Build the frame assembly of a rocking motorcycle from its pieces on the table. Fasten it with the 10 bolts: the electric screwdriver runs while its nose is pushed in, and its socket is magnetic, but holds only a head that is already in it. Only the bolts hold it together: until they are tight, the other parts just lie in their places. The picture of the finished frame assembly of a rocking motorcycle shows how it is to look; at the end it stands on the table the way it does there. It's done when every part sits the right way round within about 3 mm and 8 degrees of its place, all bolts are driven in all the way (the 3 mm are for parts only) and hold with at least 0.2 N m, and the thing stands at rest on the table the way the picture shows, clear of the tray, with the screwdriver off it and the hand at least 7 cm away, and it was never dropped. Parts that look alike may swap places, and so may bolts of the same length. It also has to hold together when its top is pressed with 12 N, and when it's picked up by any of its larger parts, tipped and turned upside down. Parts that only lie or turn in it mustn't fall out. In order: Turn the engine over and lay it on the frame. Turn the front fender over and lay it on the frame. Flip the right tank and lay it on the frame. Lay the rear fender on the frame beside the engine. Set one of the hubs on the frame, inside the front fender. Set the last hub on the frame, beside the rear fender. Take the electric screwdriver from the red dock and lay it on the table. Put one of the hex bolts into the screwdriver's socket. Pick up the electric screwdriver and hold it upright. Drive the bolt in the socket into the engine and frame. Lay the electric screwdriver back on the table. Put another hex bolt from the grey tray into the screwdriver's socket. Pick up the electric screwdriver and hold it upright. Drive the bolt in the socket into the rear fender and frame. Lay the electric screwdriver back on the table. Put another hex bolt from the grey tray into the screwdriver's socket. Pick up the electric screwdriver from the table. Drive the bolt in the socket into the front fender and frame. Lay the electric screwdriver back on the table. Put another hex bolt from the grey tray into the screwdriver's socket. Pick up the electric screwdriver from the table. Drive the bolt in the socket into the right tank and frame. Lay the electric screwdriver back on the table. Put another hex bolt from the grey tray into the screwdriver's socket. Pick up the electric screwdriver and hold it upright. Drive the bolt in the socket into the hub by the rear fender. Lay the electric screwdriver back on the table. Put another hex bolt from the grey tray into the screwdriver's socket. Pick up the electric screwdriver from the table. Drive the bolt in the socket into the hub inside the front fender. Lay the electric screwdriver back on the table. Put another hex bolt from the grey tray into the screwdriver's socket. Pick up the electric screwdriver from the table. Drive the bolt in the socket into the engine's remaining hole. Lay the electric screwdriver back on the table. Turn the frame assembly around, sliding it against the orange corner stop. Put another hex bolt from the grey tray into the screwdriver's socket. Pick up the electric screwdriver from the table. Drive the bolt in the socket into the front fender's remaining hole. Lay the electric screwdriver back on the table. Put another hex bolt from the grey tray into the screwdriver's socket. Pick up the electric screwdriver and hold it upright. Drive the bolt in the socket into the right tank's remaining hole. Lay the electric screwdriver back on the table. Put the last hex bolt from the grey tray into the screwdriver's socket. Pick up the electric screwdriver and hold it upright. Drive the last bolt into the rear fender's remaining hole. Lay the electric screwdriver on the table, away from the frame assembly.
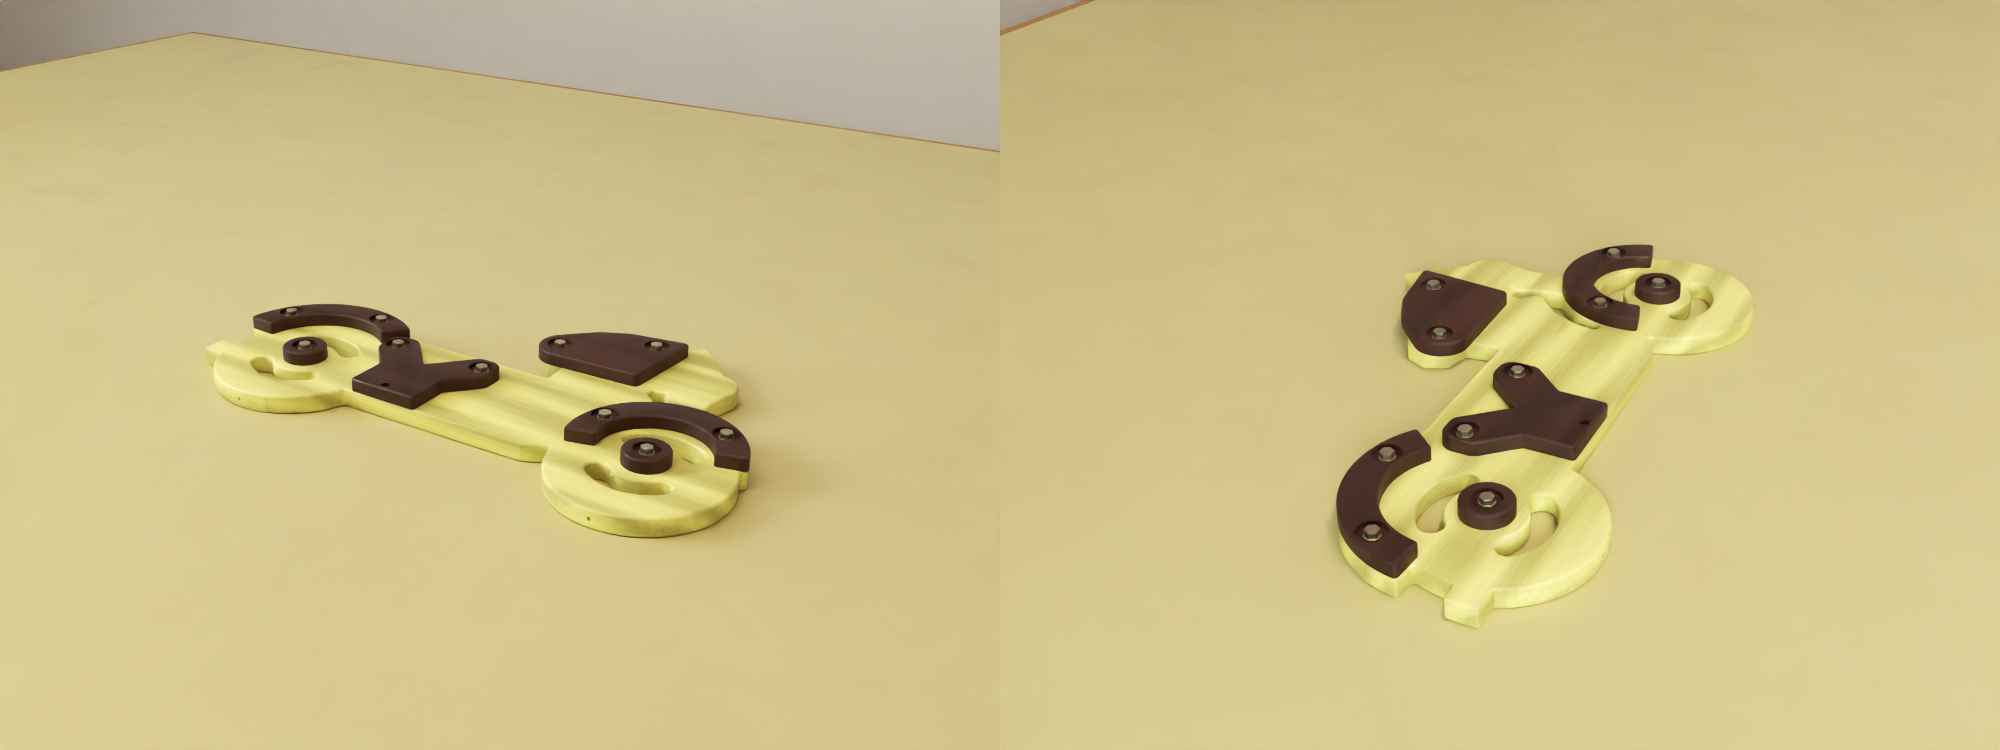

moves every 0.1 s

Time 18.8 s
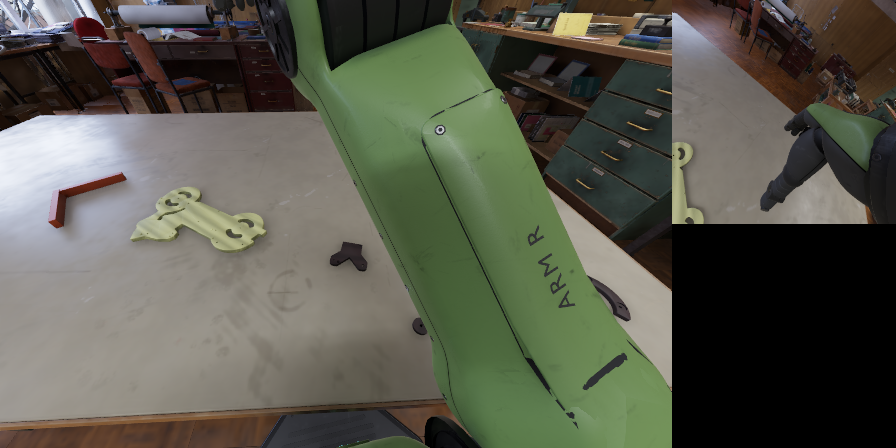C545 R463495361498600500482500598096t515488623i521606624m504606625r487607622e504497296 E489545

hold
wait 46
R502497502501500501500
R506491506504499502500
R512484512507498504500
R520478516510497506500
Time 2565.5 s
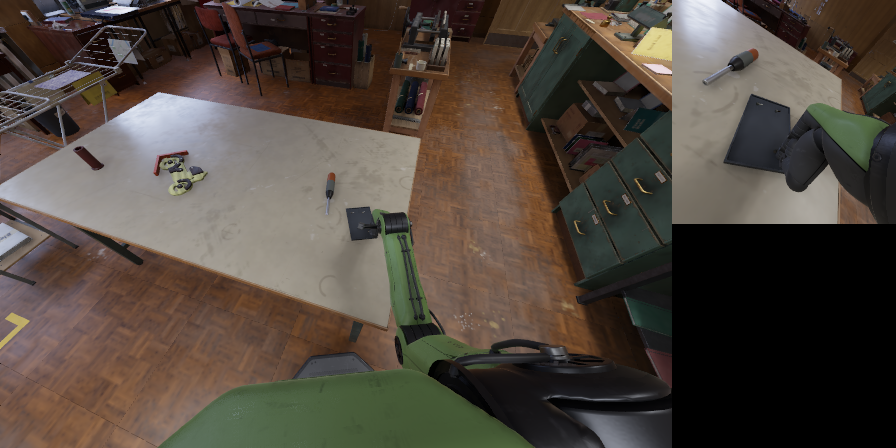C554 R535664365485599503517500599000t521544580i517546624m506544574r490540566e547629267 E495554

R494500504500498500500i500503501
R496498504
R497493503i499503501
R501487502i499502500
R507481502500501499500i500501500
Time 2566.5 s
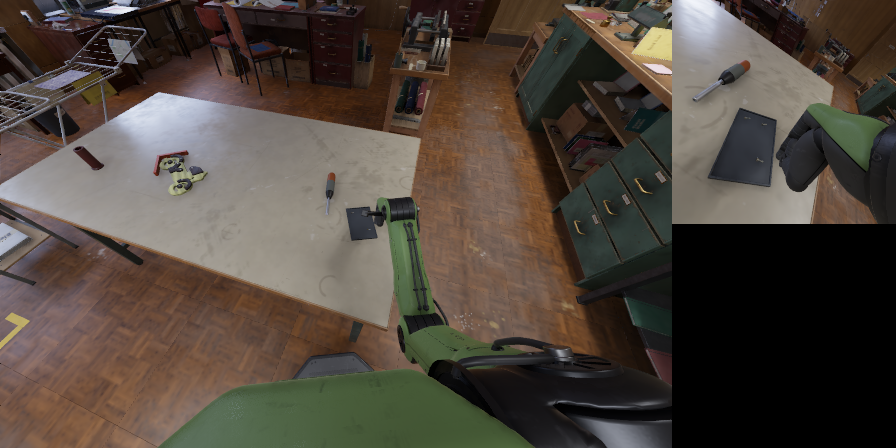C554 R538653367488599503517499598000t521544580i518546624m506544574r490540566e549627272 E495554

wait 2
Ri500501500
hold
Ri500500501
hold
Ri500499500
Ri500500501
hold
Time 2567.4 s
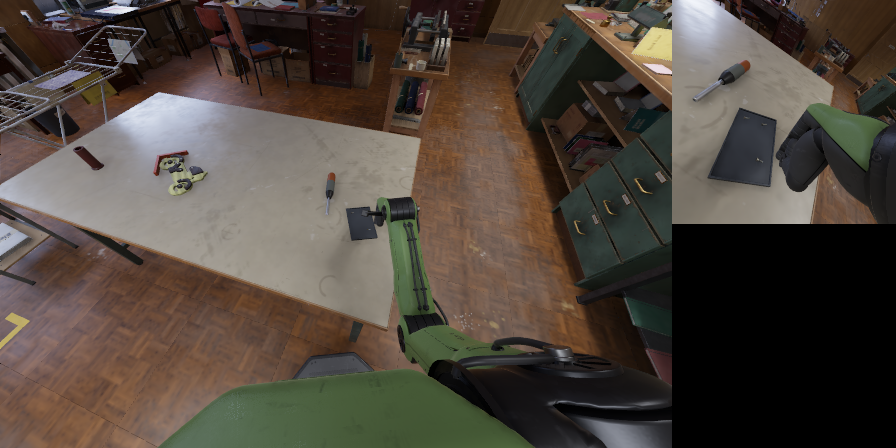C554 R538653367488599503517499598000t521544580i518547624m506544574r490540566e549627272 E495554

Ri500502501
hold
hold
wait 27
Rt500501501i499502500
Rt500501513i498515504
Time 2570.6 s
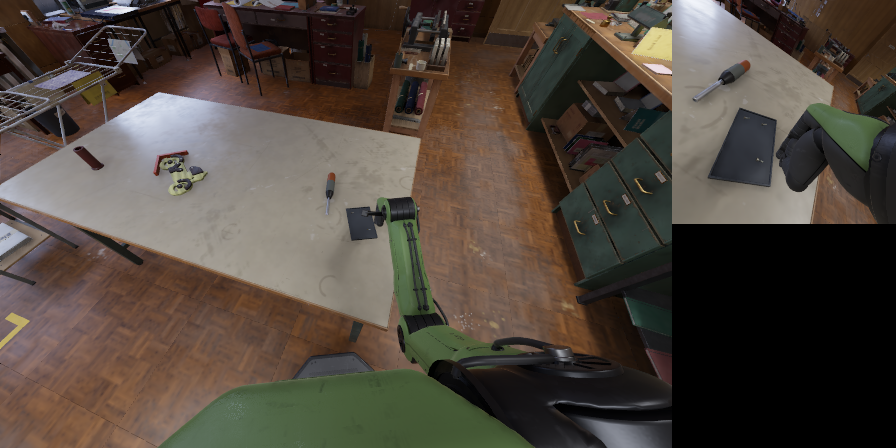C554 R538653367488599503517499598000t521544580i518548625m506544574r490540566e549627272 E495554

Rt498486535i497536504
Rt495458542i498545501
Rt495447528i500541496
Rt498462509
Rt499481498
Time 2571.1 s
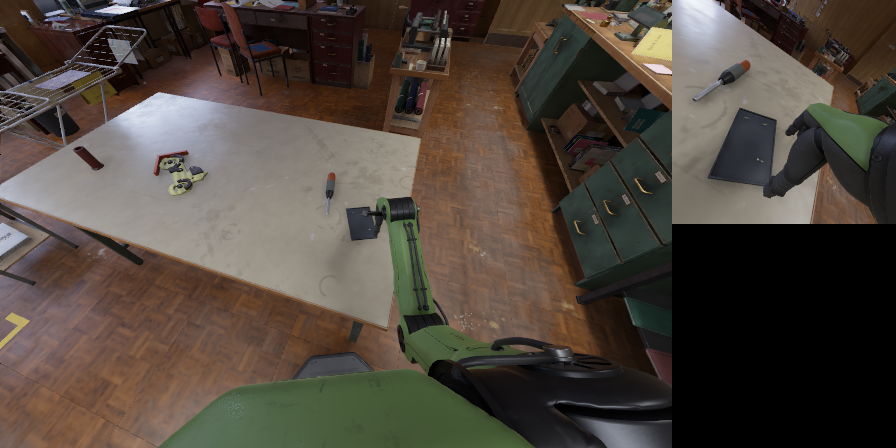C554 R538653367488599503517499598062t515496625i515601625m506544574r490540566e549627272 E495554

Rt500492498
hold
hold
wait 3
R500501500t500504501i500496501
R498510502500501501500t500511501i500488501
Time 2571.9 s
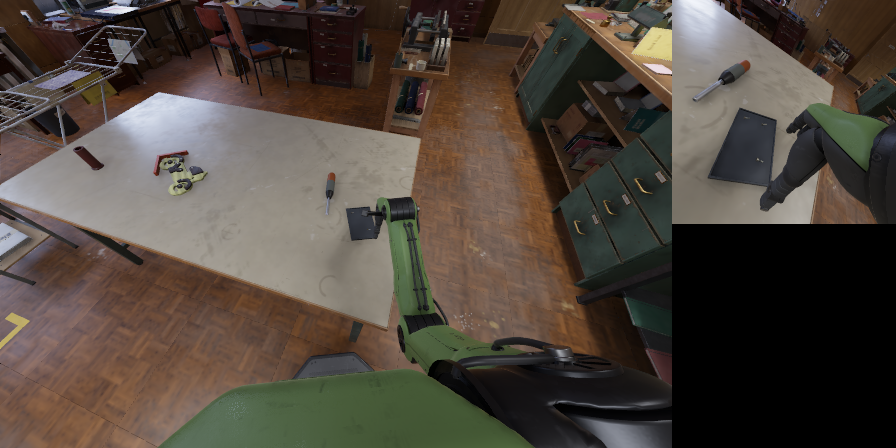C554 R538653367488599503517499598069t515489623i515602625m506544574r490540566e549627272 E495554

R496519503500501502500t500512501i500488500
R496523502500501502500t500512499
R497520501t500510493i500491488
R499512500t500512486i501488482
Rt500511484i500490484
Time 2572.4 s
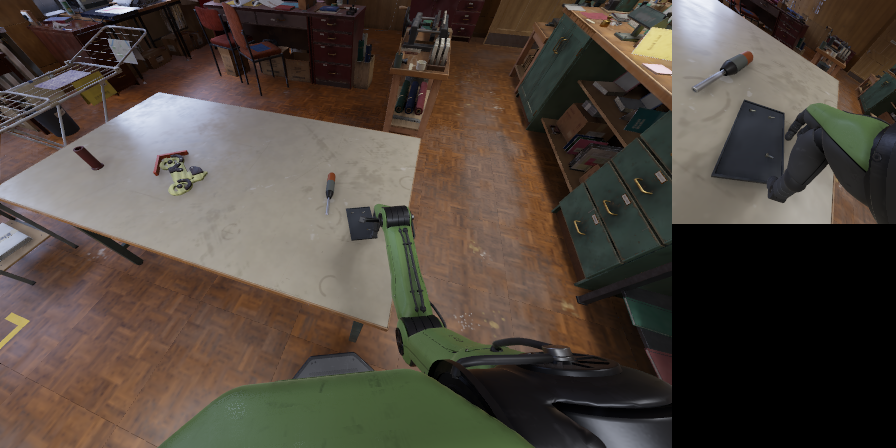C554 R536662368486599503518500598038t516509618i516581615m506544574r490540566e548628271 E495554

R500500500t501512489i501491493
Rt501512495i501490499
Rt501510498i502488500
Rt501510499i501492500
Ri501495500
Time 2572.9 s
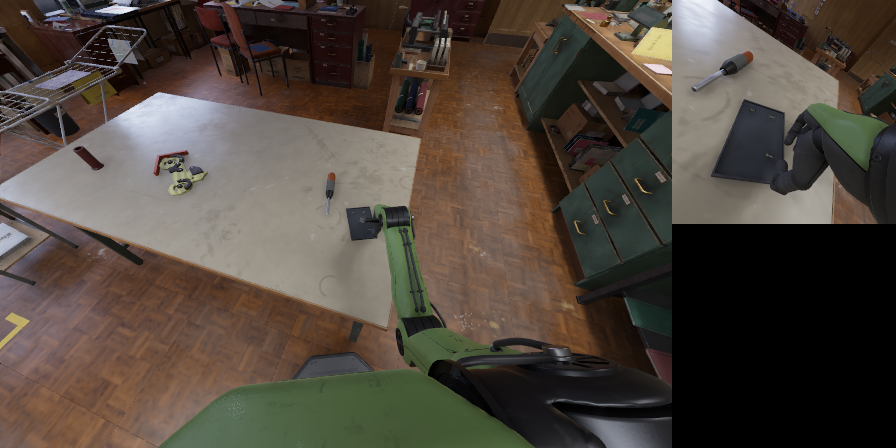C554 R536662368486599503518500598014t517526607i518565608m506544574r490540566e548628271 E495554

Ri500497500
Rt500499500i500498499
Rt500500498i501493497m500500498r500500498
Rt500507496i502489494m500500497r500500497
Rt501512495i502487494m500500497r500500497
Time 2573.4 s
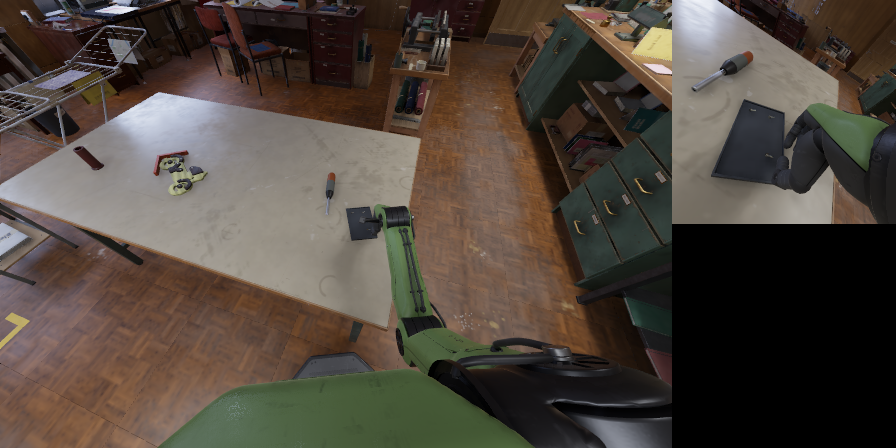C554 R536662368486599503518500598005t517531605i519557605m506544572r490540564e548628271 E495554

Rt501509497i501493497m500500497r500500497
Rt500496503i498509505m500500502r500500503
hold
hold
Rm500500502
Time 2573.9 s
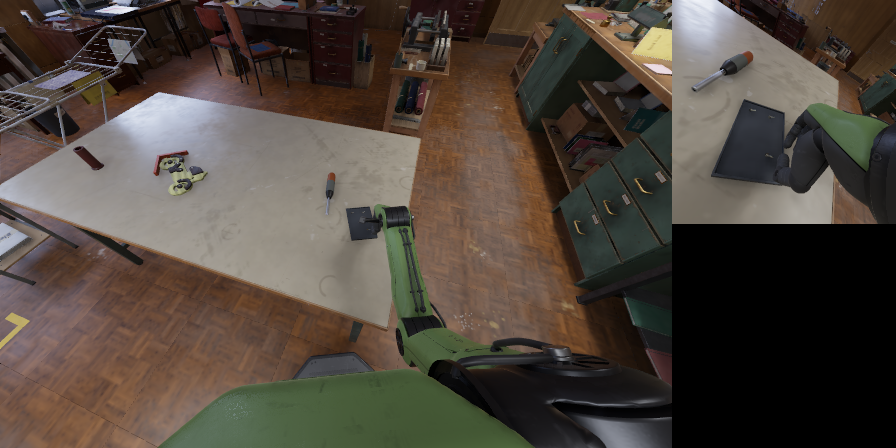C554 R536662368486599503518500598004t518533606i518560607m506544573r490540566e548628271 E495554

hold
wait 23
R496505500500500501500
R491512501500499501500
R490516501500499501500
R493515501500499501500
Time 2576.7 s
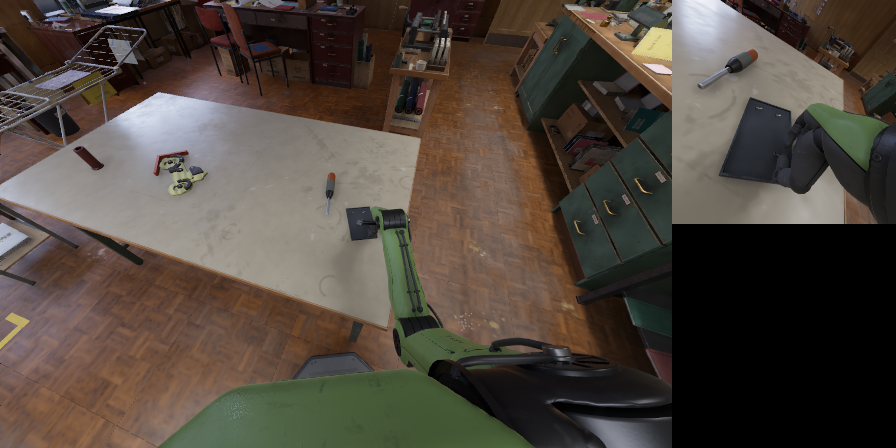C554 R534666369484599503517500598006t518532606i518562608m506543574r490540566e546628271 E495554

R497512500
R500507500
R500503500
Rt500500501
Rt500502501i500498501
Rt500502500i500499500
Rt500504499i500496499m500500498r500500498
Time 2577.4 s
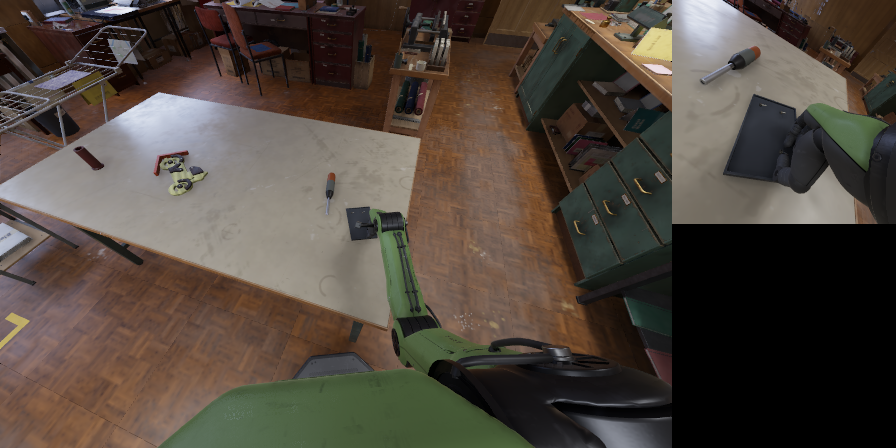C554 R533669369484599503517500599004t518533606i518560607m506543574r490540566e546628271 E495554

Rt500506497i501494497m500500497r500500497
Rm500500497
Rt500505499m500500497r500500497
Ri500498500m500500497r500500497
R501498499m500500497
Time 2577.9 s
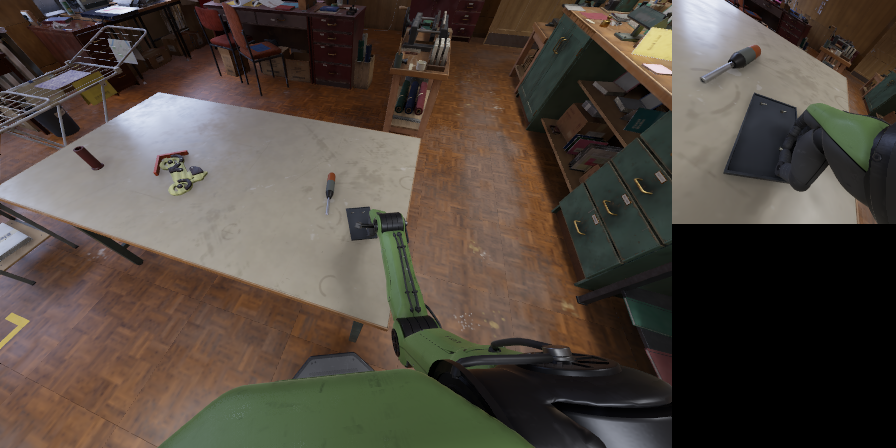C554 R533669369484599503517500599000t518540604i519555605m507543569r490540561e546628271 E495554

Rt500502500i500498500m500500497r500500497
R500502500t500502500i500497500m500500497
Rt500503499m500500497r500501497
Ri500497499m500500497
Rt500504499i500496499r500501498
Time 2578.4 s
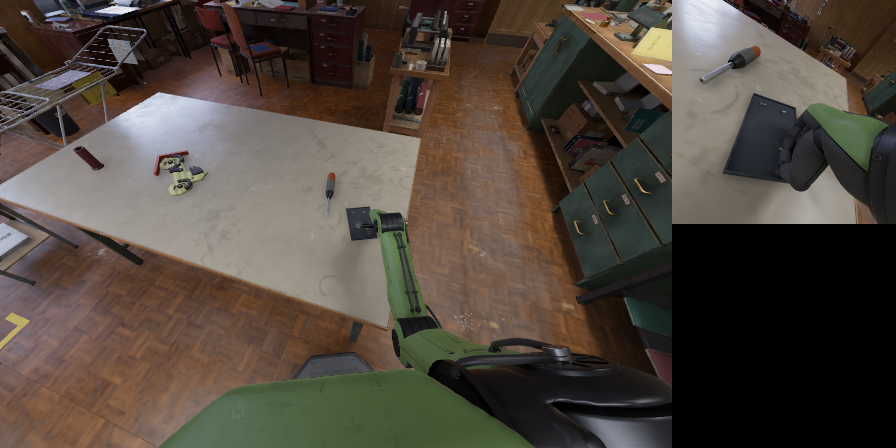C554 R533669369484599503517500599000t518540604i519554606m507544564r490541558e546628271 E495554

R500502500i501496499m500501498r500501498
hold
Rm500501499r500501499
hold
Ri500496498
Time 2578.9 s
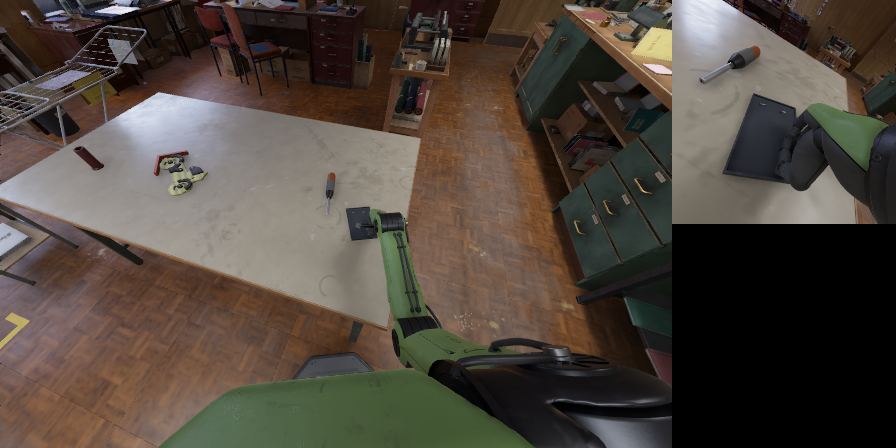C554 R533669369484599503517500599000t518540605i520553607m507545563r490543556e546628271 E495554

R500501500i500497498
R500496499t500503499
R500490499i501497499
R500483500
R500478501501500500500
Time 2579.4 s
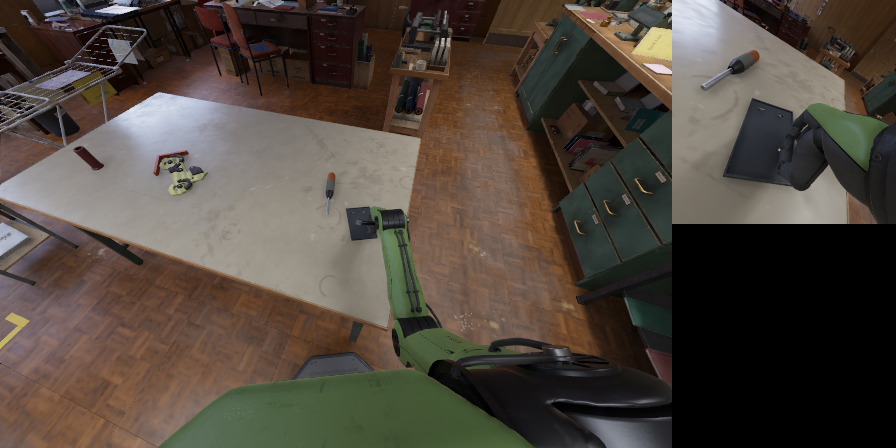C554 R533664368484599503517500599000t518540605i520553607m507545563r490543556e546628271 E495554

R499477500503500500500
R499480500504500500500
R500489499m500500501r500500501
hold
hold
hold
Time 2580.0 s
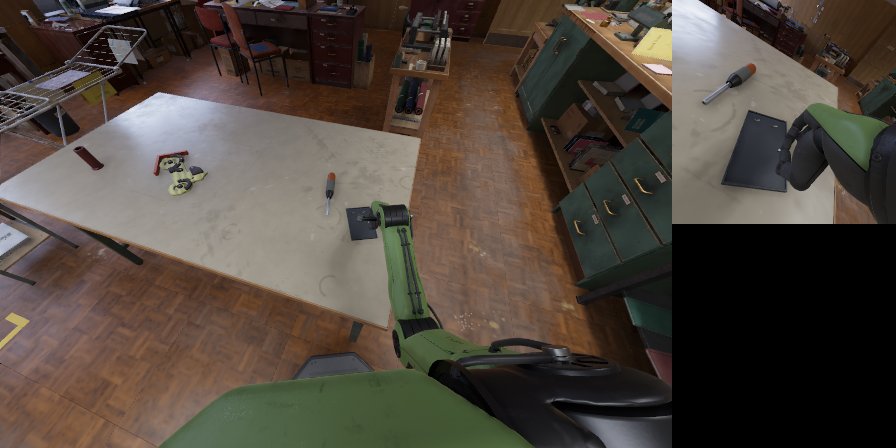C554 R533657368484598507517496598000t518540605i520553607m507545564r490543557e546628270 E495554

hold
Rt501503499
hold
hold
hold
Ri500497498
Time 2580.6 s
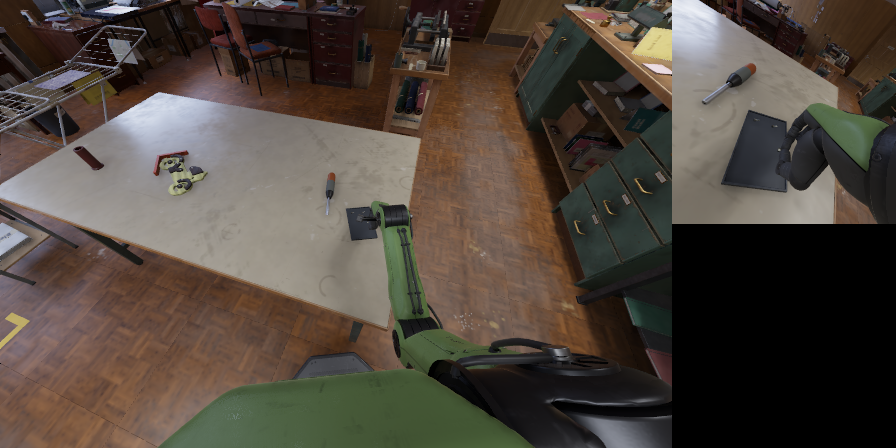C554 R533657368484598507517496598000t518541606i520553607m507545564r490543557e546628270 E495554

hold
hold
hold
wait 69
Rt500502499
hold
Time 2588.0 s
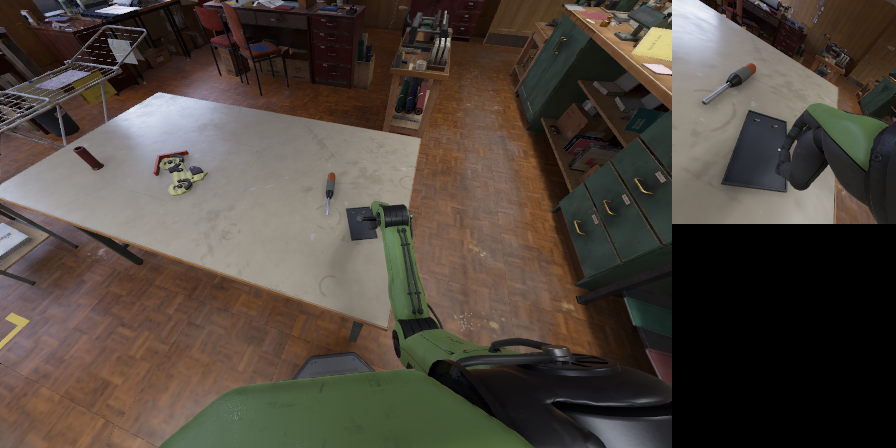C554 R533657368484598507517496598000t518541606i519553607m507545564r490543557e546628270 E495554

hold
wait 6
R506500501500502500500
R515500502500504500500
R522500502500506500500
R524499502500507500500
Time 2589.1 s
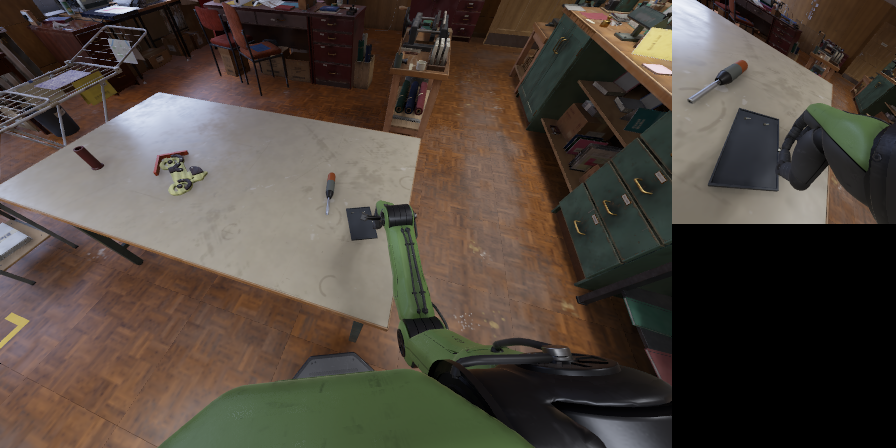C554 R538657369485599507522496597000t518540606i519553607m507545564r490543557e549628271 E495554

R518499501500506500500
hold
R502500500
hold
hold
